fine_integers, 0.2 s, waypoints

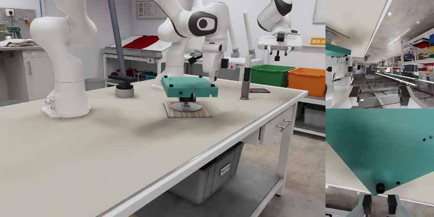R 533 -2 163, 0 -1 -100, -26 97 -1, 24. L 651 398 254, 24 -78 -58, 95 31 -2, 55. Camera 1067 -962 345, -61 74 -28, 77 64 2
53276,-190,16338,4119,-31126,83,2350,65063,39788,25362,13315,18527,-7084,5515

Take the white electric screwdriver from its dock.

53278,-185,19338,4121,-31121,92,5550,63778,41327,23362,13817,16948,-8424,5515
